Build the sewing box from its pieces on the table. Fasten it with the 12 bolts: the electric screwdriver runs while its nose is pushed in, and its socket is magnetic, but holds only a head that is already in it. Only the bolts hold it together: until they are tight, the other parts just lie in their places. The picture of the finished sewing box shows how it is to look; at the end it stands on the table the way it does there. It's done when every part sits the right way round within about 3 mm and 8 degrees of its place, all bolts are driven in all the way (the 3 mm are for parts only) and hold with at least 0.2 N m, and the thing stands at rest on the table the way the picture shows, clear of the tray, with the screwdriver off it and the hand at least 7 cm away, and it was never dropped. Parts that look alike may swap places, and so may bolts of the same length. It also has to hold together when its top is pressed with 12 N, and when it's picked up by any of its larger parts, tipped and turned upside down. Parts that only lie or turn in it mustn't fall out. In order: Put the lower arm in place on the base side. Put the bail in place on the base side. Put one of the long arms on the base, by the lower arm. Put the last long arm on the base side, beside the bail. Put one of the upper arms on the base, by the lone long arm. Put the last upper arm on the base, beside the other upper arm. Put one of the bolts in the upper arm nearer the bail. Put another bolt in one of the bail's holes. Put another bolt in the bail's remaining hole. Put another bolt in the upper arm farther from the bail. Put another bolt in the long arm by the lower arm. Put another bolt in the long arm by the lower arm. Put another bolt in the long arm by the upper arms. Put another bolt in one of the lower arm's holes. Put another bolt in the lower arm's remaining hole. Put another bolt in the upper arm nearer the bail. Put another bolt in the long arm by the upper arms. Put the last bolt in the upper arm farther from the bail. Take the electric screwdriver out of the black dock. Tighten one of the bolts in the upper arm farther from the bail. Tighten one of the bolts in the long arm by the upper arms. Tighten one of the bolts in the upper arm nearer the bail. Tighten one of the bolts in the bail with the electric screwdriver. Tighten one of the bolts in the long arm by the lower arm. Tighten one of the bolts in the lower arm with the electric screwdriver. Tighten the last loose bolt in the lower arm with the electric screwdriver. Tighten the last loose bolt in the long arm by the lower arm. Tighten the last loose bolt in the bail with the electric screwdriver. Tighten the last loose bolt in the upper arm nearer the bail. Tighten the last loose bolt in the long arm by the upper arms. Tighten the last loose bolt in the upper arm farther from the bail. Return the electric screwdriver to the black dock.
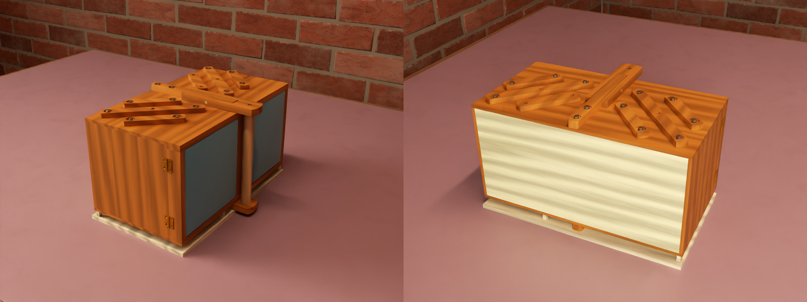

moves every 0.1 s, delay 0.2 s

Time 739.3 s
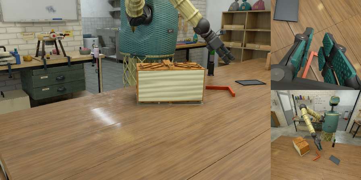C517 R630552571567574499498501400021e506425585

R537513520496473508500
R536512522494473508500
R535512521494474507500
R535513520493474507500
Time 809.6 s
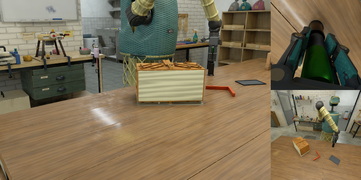C517 R636565659500600500527500596030e571416615

R498462501
R500462501e476487498
R501463500500501501500
R499463494500503501500
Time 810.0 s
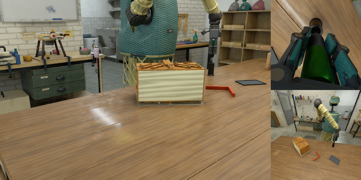C517 R635551659501600500527500596030e561409614

R495467486500506500500e471489495
R489476474500512500500
R483487463500516500500
R483493459500518500500e469495491
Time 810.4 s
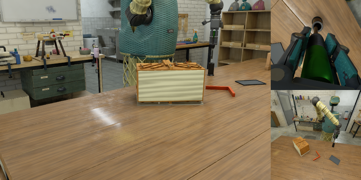C517 R634536656500600500532500595030e550403613

R485495462500517500500
R487495469500515501500
R490495476499512501500
R492495483499508500500e488498499
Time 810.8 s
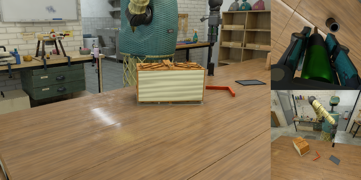C517 R628532640500600501554499584030e537401609

R493496485499507500500
R490496478500510500500
R488494471500513500500
R486493469500514500500e478499495
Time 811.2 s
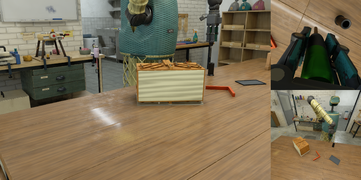C517 R624530631500600500566500575030e530400608

R486494471500513500500
R490496478500510500500
R493496483499508501500
R493495484499508501500
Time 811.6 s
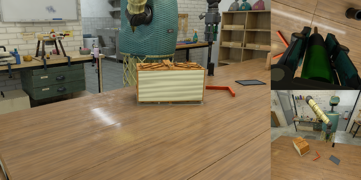C517 R618528618500600501579499561030e521399606

R490494480500510500500e485500499
R485493472500513500500
R483493468500515500500e480500499
R486494471499513500500
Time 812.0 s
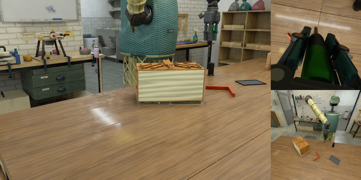C517 R614526610500600501587500550030e516399606

R490496477499511500500
R493496483499508501500
R492497484500507501500e492501498
R490495477500510500500
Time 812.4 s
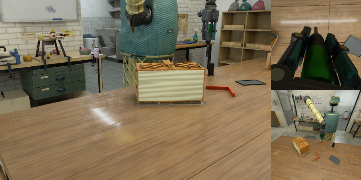C517 R608524598500600500595500532030e509399606

R486494470500514500500
R485493468500515500500e486501499
R487494472499513500500
R491495479499510500500
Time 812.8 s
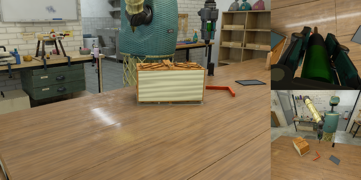C517 R604523588500600501598500517030e505399606

R492495485500507500500
R492495484500508500500
R489495477499511500500e492502498
R486495470500514501500
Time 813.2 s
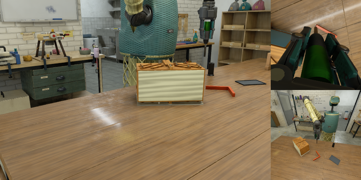C517 R599521578500600501600500502030e501399605

R485494467500515500500
R488494472500512500500
R492495479499509500500
R493497483499508501500
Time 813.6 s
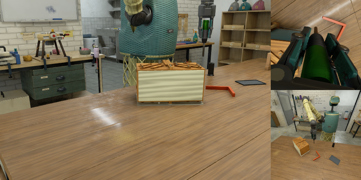C517 R593519566500600501598500482030e497400605

R493497483500508500500e497503498
R489495476500511500500
R486493469500514500500
R487492469499514500500e496503497
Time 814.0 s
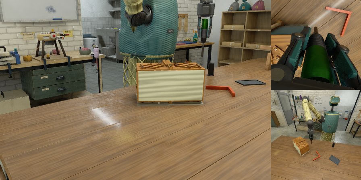C517 R590518558500600501595500470030e496400604

R489493474499512500500
R491495481499509500500
R493497484500508500500
R492498481500509501500
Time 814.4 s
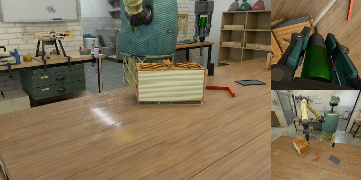C517 R584515545500600501588500452030e495402603

R490499474500512501500
R487501470499513500500e501507493
R486504471499513500500
R489505479500510500500
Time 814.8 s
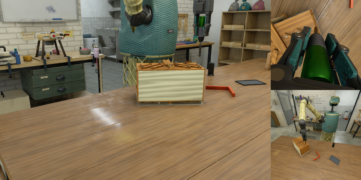C517 R581515536500600501580501439030e496403602

R494503487500506500500
R497501495499503500500
R499500499
R500499500
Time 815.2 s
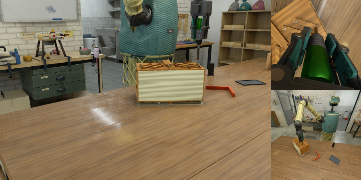C517 R576517526500600501570501428030e496406599

hold
hold
hold
hold
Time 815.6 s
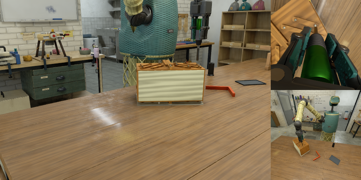C517 R575518525500600500569500428030e496406599

hold
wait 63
R500500502
R500504504500501500500
R501507505
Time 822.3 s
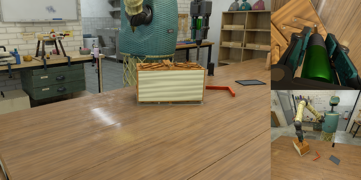C517 R576518525500600500569500428030e496406599

R501509503
R500509501
R500508501
R500507501
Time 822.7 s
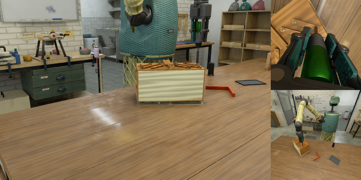C517 R576521526500600500568500427030e497406599

R500505501500500500500
hold
hold
hold
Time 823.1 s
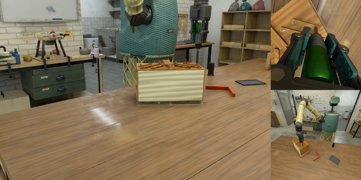C517 R576522527499600500568500427030e498406598

R499504500
hold
hold
R500504500
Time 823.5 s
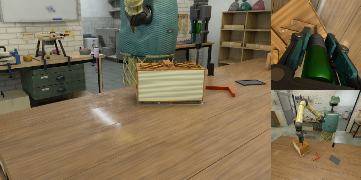C517 R576522527501600500568499427029e498407598

R499505500
hold
hold
hold
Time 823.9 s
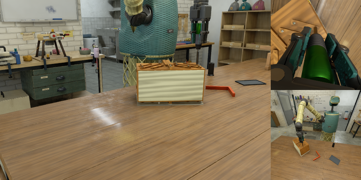C517 R576522527501600500568499427029e498407598

hold
hold
R499505501
hold
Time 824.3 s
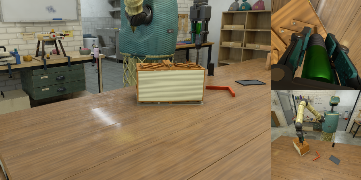C517 R576522527501600500568499427029e498407598

hold
hold
hold
R499505500
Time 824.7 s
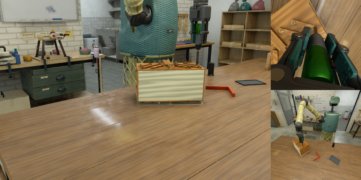C517 R576523527501600499568499427029e498407598

hold
hold
hold
hold
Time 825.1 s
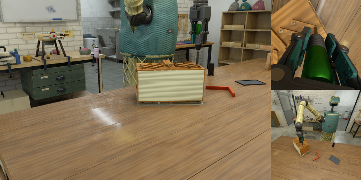C517 R576523527501600499568499427029e498407598

hold
hold
hold
hold
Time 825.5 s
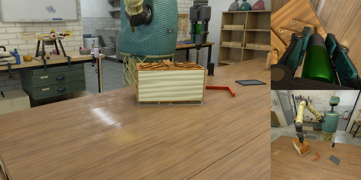C517 R576523527501600499568499427029e498407598

Re619457555
hold
hold
hold
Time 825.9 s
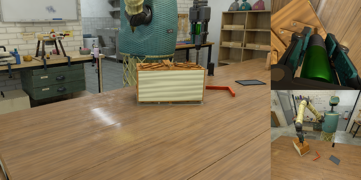C517 R576524527502600501569499428029e503404601

hold
R497504497
hold
hold
